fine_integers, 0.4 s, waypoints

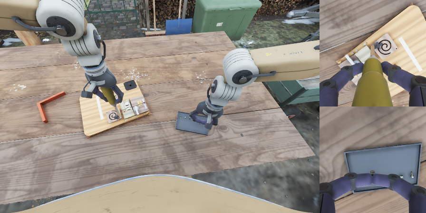R 354 -178 48, 1 7 -100, 35 93 7, 0, tips 0 -8 129, 0 6 130. L 391 182 170, -1 1 -100, 19 98 1, 22, tips 0 19 145, 0 -19 146. Base. Head 0 57. Camera 94 0 585, 54 0 -84, 0 -100 0
35413,-17751,4821,5560,30875,1077,0,0,-760,12869,0,612,12958,39099,18176,16964,-3010,-31177,-104,2224,0,1940,14527,0,-1944,14597,0,0,0,-12,9943

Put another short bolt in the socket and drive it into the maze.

36426,-16041,6941,14942,28243,1057,0,0,-361,12575,0,66,12574,38427,17626,19787,-3000,-31163,-111,725,0,-970,13024,0,2295,12014,-1,-21,-2,-18,9943
